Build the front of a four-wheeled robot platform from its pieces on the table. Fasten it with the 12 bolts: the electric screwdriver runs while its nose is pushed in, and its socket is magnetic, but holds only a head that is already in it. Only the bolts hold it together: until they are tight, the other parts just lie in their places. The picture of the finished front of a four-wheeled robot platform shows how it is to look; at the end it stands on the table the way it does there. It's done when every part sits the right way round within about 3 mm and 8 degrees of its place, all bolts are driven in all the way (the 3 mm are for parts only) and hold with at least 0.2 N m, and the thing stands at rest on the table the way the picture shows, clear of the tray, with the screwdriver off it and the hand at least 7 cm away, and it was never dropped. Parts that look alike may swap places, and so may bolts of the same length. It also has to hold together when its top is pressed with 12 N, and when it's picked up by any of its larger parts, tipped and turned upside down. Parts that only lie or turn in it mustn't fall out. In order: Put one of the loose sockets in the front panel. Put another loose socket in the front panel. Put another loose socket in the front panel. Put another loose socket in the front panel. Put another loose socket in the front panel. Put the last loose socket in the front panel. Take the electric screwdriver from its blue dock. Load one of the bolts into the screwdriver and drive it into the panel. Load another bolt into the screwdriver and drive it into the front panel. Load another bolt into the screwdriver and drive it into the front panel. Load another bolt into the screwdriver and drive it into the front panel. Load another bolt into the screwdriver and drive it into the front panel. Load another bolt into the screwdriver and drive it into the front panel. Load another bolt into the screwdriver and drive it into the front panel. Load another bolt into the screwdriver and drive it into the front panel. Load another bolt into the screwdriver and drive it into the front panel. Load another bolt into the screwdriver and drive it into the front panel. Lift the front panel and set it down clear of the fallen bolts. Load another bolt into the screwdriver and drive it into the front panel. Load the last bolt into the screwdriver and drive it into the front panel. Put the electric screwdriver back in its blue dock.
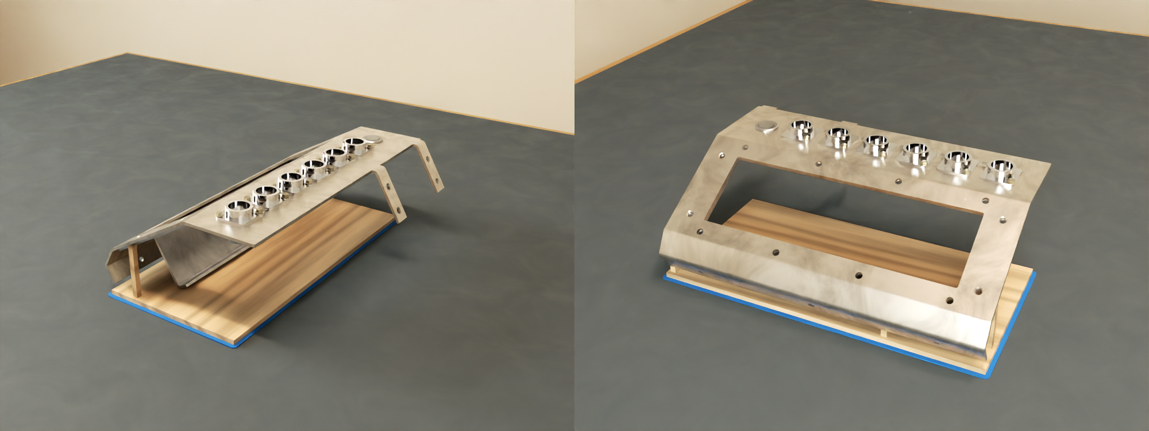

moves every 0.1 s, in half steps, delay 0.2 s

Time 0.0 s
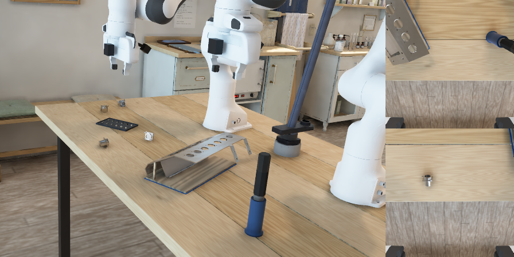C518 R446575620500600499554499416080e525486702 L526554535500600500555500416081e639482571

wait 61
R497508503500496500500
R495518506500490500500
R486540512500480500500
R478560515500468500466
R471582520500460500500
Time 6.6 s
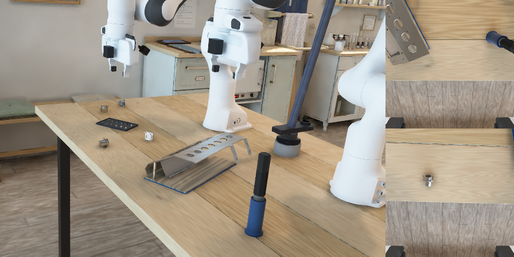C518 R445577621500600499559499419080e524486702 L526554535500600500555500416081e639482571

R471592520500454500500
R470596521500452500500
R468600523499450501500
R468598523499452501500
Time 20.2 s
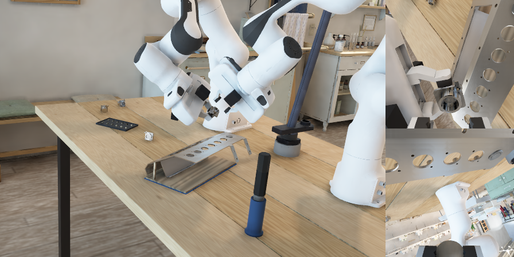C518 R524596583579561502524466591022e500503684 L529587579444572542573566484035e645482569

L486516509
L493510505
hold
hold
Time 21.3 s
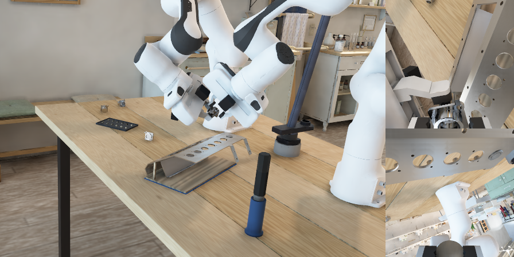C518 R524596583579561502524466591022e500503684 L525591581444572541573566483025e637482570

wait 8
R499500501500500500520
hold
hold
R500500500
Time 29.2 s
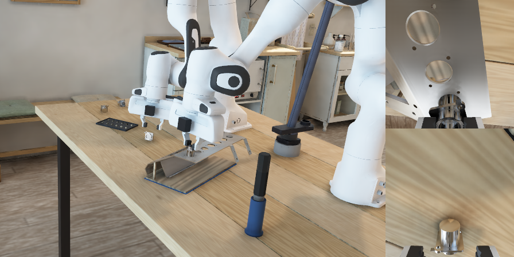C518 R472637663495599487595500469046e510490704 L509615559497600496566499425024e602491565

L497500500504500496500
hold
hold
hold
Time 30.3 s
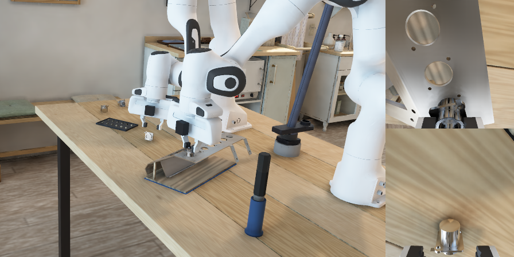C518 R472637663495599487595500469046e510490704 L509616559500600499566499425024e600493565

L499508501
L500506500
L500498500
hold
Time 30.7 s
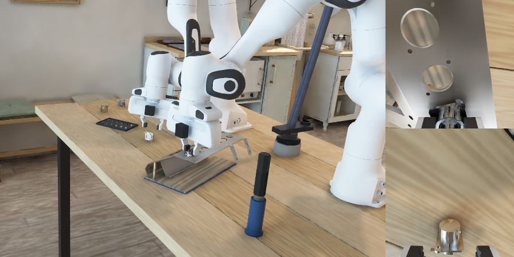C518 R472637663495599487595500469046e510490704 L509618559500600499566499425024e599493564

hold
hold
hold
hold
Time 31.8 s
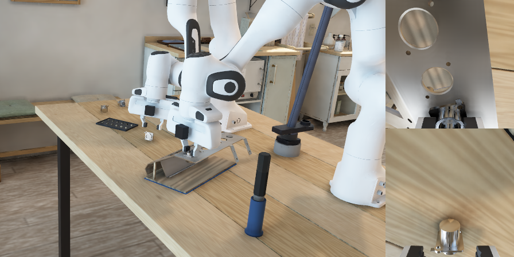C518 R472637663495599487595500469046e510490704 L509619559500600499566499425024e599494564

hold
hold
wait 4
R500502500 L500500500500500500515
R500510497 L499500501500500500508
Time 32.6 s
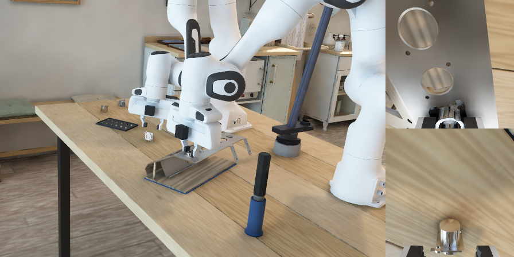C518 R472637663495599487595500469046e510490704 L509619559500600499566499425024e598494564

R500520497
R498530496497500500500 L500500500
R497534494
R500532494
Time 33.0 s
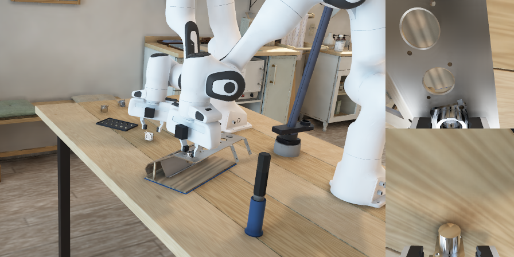C518 R472640663496599487595500469046e505493701 L508619559500600499566499425032e598494564

R501522496501500501460 L500498500
R500512497501502501460 L500492500
R499504499500502500460 L500482500
R501500501500500500460 L500472500
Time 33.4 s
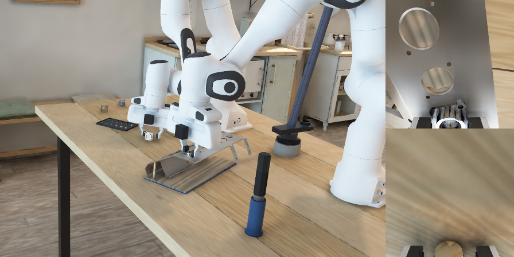C518 R472645662495599487595500469042e501497697 L508618559500600499566499425032e599493564

R501498501500498500472 L500466500
L500470500
L500478500
L501490499
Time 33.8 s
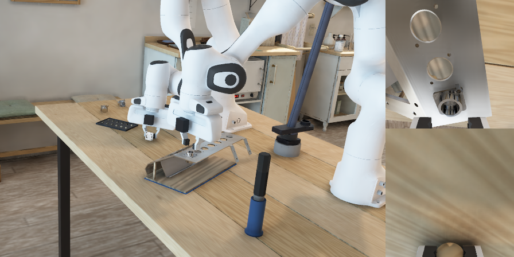C518 R472646662495599487595500469022e501497697 L508613559500600499566500425032e602492565

hold
L500500500
hold
hold
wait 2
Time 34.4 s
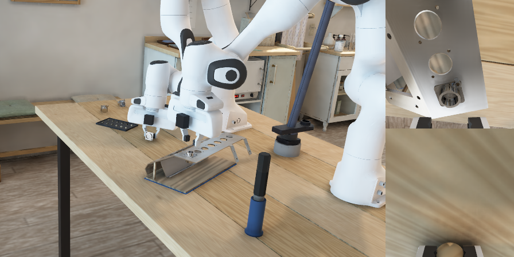C518 R472645662496599487595500469022e501497697 L509611559500600499566499425032e604491565

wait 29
L500500500500500500505
R499492499 L501498501501500501500
R499478499 L503496503503500503500
R501458496 L503494503506500503497
R505444491499498499500 L504492504507500504500
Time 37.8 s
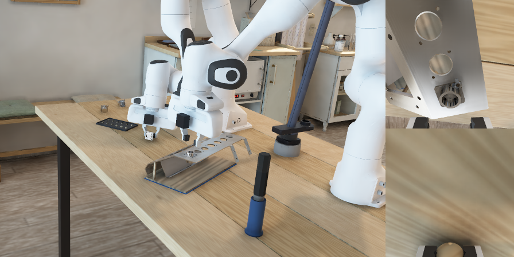C518 R472644662496599487595500469022e501497697 L509611559499600500566500425037e604491565

R507438487500496497500 L506490505509498505500
R517444472501488493500e562468530 L506488508512498508500
R529454451501478487500 L510488507514498508500
R543460433499472483500e560484488 L513484509519498512500
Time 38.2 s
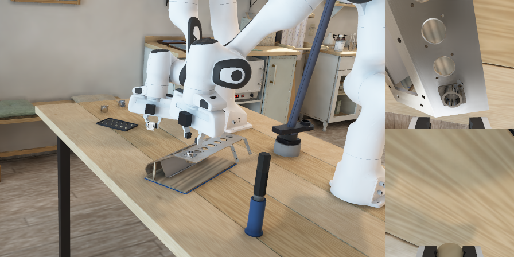C518 R473633660497599487596499471022e511489705 L510609560496600506567507426034e606489565

R551460422498470482500 L518478516525498515500
R554458411496466480500 L522474518528496517500
R556458410496464480500 L523472519530496517500
R554458409494464480500 L523470519532496519500
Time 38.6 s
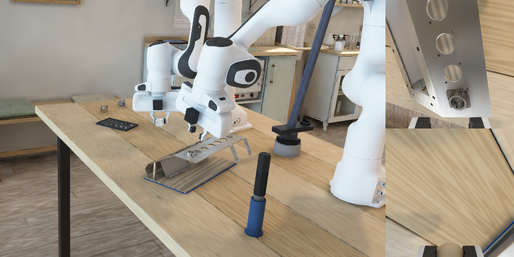C518 R483625645511598487599487491022e523486704 L513605563486597521566525429034e612487565

R554458409492466479500 L523470519535496518500
R554456409491466478500 L523468519535496518500
R554456409489466479500 L525470517535498518500
R556456407486466479500e447514495 L525470520535498518500
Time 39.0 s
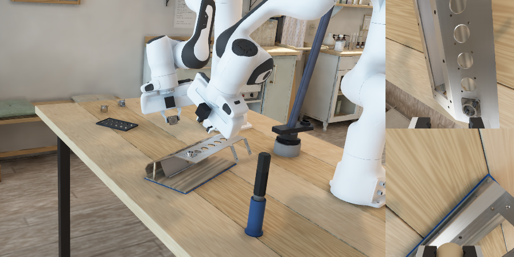C518 R494616626529595488595473518022e526485702 L518599567472586542563550440034e621484567

R556458407485468478500 L523470519535498516500
R556460407485470478500 L520470516532498513500
R556460407485470478500 L519474512527498512500
R554462409482470478500 L515480511523498510500
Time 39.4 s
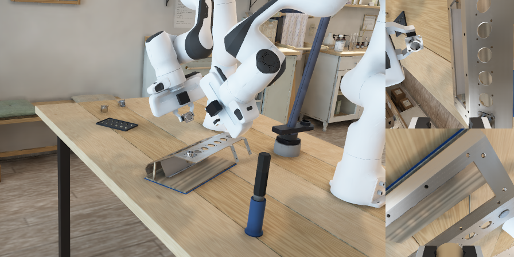C518 R507607607546588489582463543022e517488701 L523592571460569561555571456034e629483568

R549464414482472478500 L512484508517500508500
R541470429485476481500 L509486505513500507500
R529478448488484486500 L506490503510500504500
R517486470491492492500 L504496504
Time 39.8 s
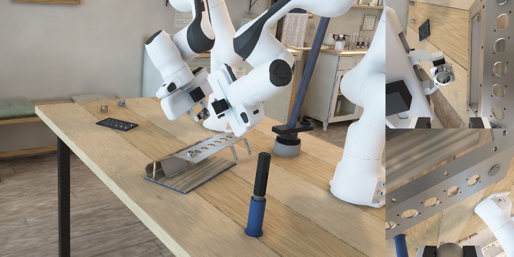C518 R518599588560579491565458564022e504496695 L526588573454556569550581468034e633482568

R507494487
hold
R499502499
L500500500
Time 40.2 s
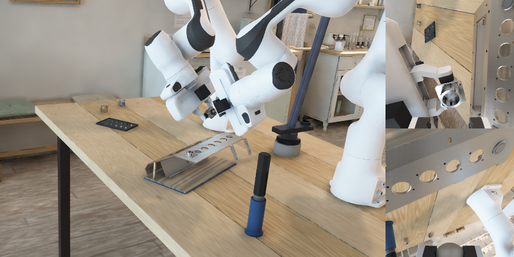C518 R521596583565576491559458569022e499500692 L527587573453553571549582471034e634482568

hold
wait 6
L499504504
L495510512
L488516519
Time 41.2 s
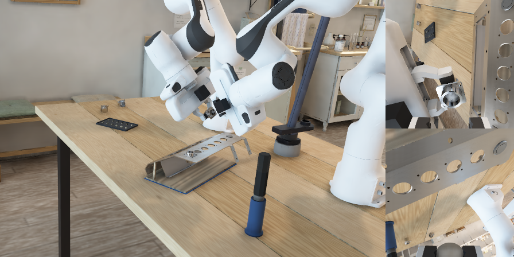C518 R521596583565576491559458569022e499500692 L526587573454553571549582471034e634482568

L485520525499500499500
L487518523
L489512517
L492506509
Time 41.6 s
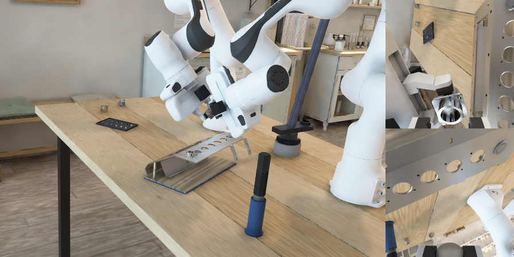C518 R521596583565576491559458569022e499500692 L524591578454554571550582470034e630482568

hold
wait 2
L500500500
L500500500500500500466
hold
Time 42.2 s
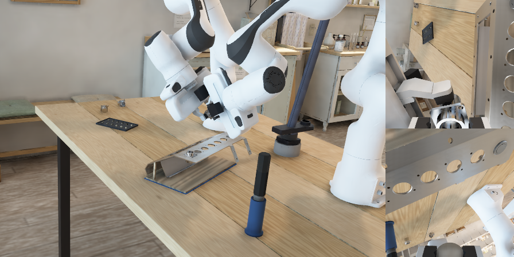C518 R521596583565576491559458569022e499500692 L523592579454554571550582470034e628483568

hold
hold
hold
hold
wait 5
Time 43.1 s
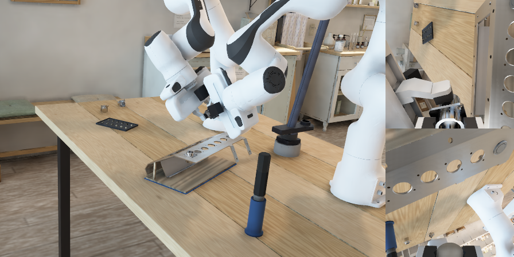C518 R521596583565576491559458569022e499500692 L523592579454554571550582470024e628483568

R500500500500500500520
hold
hold
hold
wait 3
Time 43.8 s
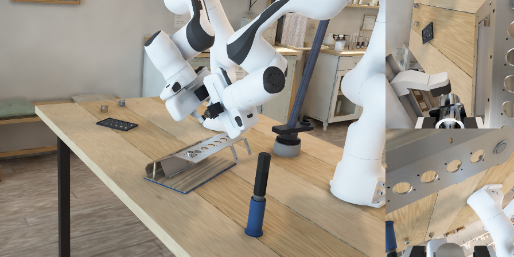C518 R521596583565576491559458569042e499500692 L523592579454554571550582470024e628483568

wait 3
R497496500
R489486500
R473472505500500500504 L503498497499502501500
R453460519504504501500 L505492488494504503500
R439462539509508502500 L506492481485512511500
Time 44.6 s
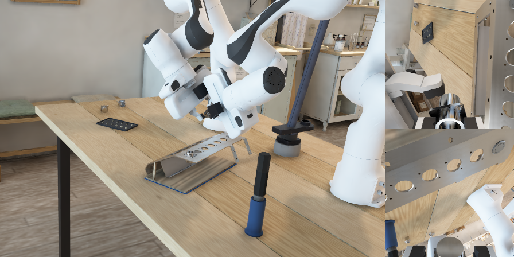C518 R520594583565576491559458569042e499500692 L523592579454554571549582470024e628483568

R435484565513516507500 L501500484467526524500
R436508585517520508500 L493508490453542536500
R437520595522524509500 L490512493444552541500
R437522595522524509500 L490514491441556541500
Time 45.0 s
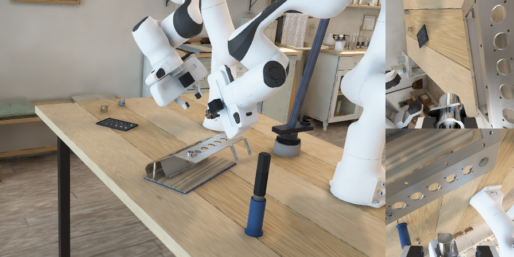C518 R507589593561579491566456561046e504494699 L523591576457560567533580450024e630483568

R440522592520524510500 L490512491442560539500
R437522592517524511500 L490514491443564535500
R437520592517524511500 L491514492446568532500
R436518593517526511500 L491512492449570529500
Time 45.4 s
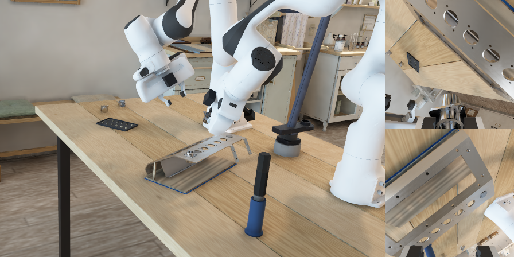C518 R494594613554584492578453541046e517487704 L521594574464575556482553417024e628483569

R437516595519526512500 L490512491450572528500
R437516597517526511500 L490514491451576523500
R437518597517526511500 L491514492454578520500
R439518596516526512500 L488512492457578517500
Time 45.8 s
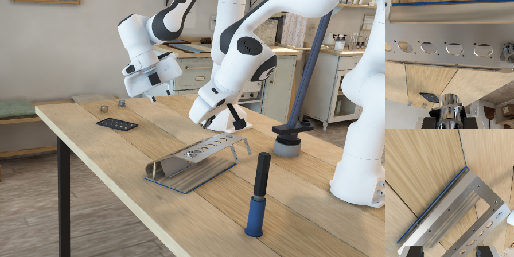C518 R480597632546588492588456519046e528485704 L519597572473587542431513429024e625483569

R439518593515526511500 L490514491459580512500
R437520592515528511500 L491514489462582509500
R439522593515528511500 L491512489463584507500
R440522594513528512500 L493512490465586503500
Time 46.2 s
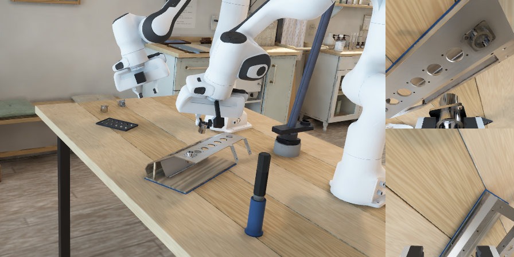C518 R467601653538592493592462497046e532484705 L517600570484595526402488482024e621484568

R439520593513528512500 L491512492469586498500
R437520592512528511500 L491516489473582494500
R435520595510528512500 L491524489477574492500
R435522598510528512500 L494532492481558494500
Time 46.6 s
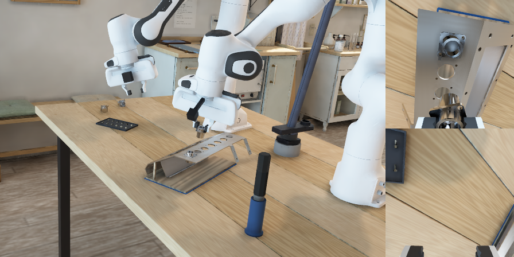C518 R454605673529595495592470474046e529484709 L515603568494599509413490548024e616486567

R437522597510528512500 L498534496490530496500
R439520596509530514500 L499528499
R440520594508530512500 L500514500500500500500
R440520594508530512500e461512548
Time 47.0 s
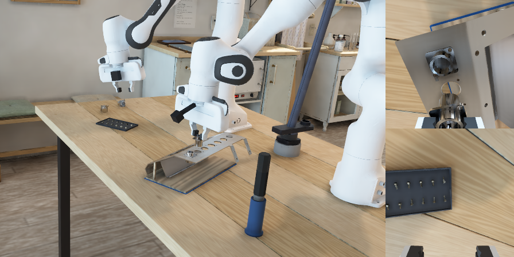C518 R440610693520598497586480453046e521485715 L514609566500600499434501575024e609488566

R439522593508530512500
R439522593506528514500
R442522593505528513500
R443520592503530514500
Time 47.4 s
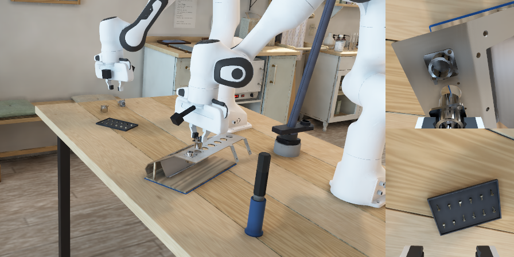C518 R428614713511599498575490434046e514487724 L514610567500600499434501575024e608489566

R443518589503528514500
R449516578503524511500
R463512555502518507500
R476506532500510506500
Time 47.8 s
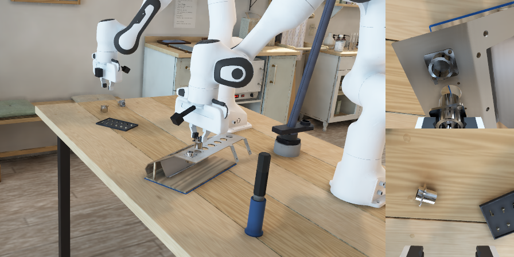C518 R416618732502600499560498420046e506492733 L514610567500600499434501575024e608489566

L499500499500502500500
hold
R499500499501500501500 L500500500
hold
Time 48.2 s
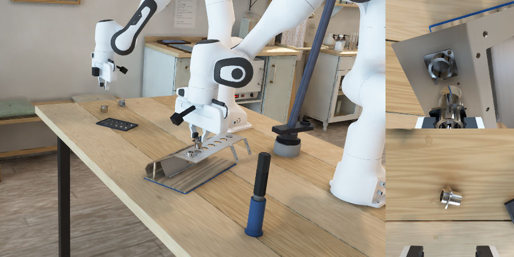C518 R412619739499600499555500416046e503494737 L514611566500600499435501576024e608489565

hold
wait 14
R501502499500504500500 L500502500503500497500
R500504497500514500500 L500506500508498491500
R500510497503528500500 L499512501512498487500
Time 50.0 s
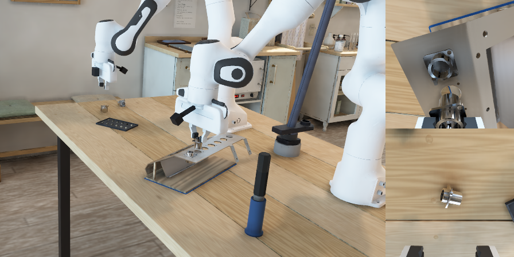C518 R411619739499600500555500416046e503494737 L514611567500600499435501576024e608489566

R501516499504548501500 L499514501514500485500
R503522497506564503500e488506495 L499512499512500487500
R501524496507576504500 L500508497
R503528494506580505500 L500506500
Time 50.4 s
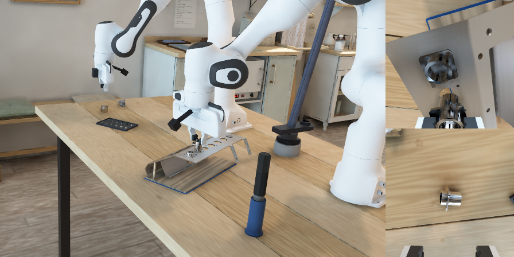C518 R412621738499600501536502407046e502495736 L514613567508599506434500575024e604490564

R504528496506582508500 L497502500
R504528498506582508500
R503526494506582508500 L499500499
R504528493505582510500 L499500499
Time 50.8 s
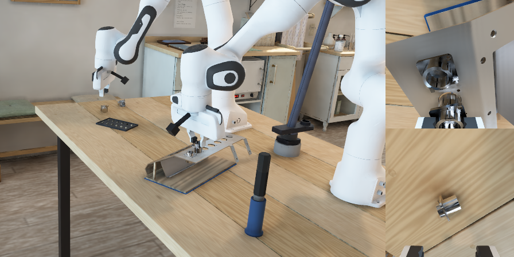C518 R412626737497600507477506403046e498496733 L514614566511599509434500575024e602491563

R504528493506582511500 L497500497
R503526494506578511500e482512478 L496500499499500501500
R501522493505572513500 L499500501495500506500
R503520497503558511500 L500500503492500509500
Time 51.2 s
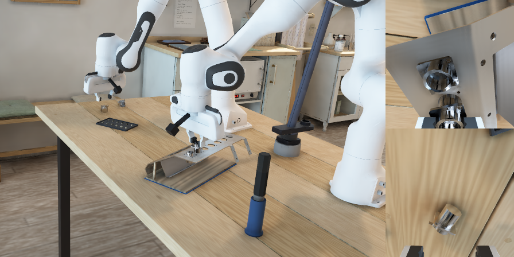C518 R413633736496599513420505440046e493499726 L513614566511599509434500575024e602492563

R501514496503538508500 L503500503491500510500
R501508499502522504500 L503502503492500509500
L503502503493500510500
L503502503495500509500
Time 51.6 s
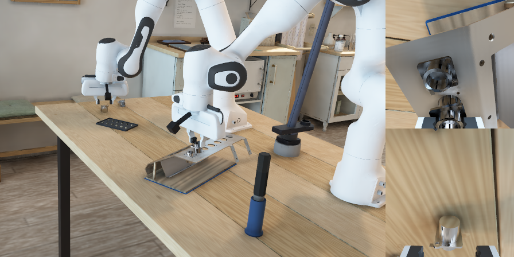C518 R413637735495598517403500475046e490500723 L514614566505600503434501575024e604491564

hold
hold
hold
hold
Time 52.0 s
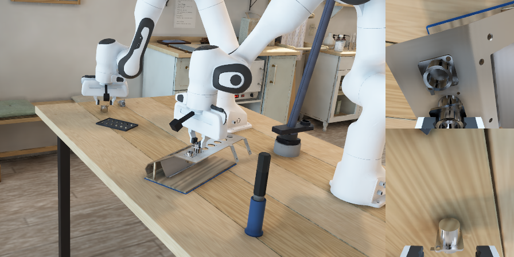C518 R413637735495598517403499476046e490500723 L514615567500600500434500575024e605490565

hold
L501504501
L501510501
L501512501
L501512501
L501512501
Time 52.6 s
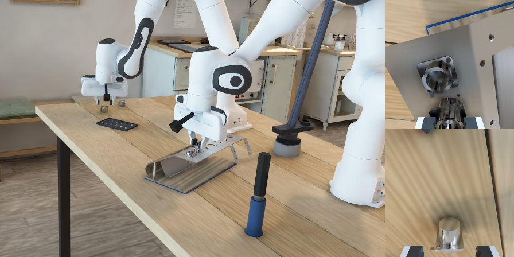C518 R413637735495598517403499476046e490500723 L514616567500600500434500575024e604491565

L501512501
L501508501
L501506501
L501506501
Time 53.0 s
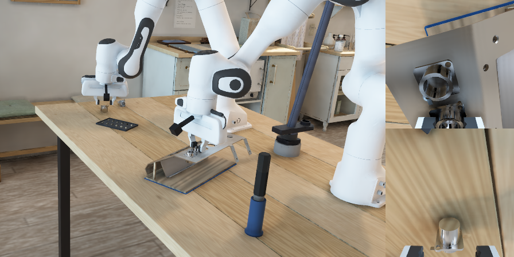C518 R413637735495598517403499476046e490500723 L514618567500600500434500575024e603491564

L501506501
L499506501
L499508501
L500498500
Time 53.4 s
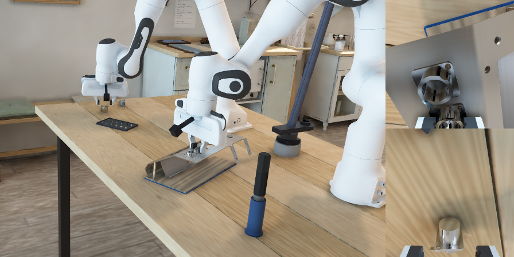C518 R413637735495598517403499476046e490500723 L514619567500600500434500575024e602492564

hold
L500500500
hold
hold
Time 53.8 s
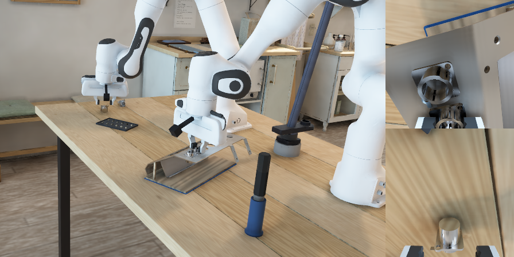C518 R413637735495598517403499476046e490500723 L514619567501600500434500575024e602492564

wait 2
L500498500500500500515
R500506500 L500500500500500500508
R500516503
R500526506
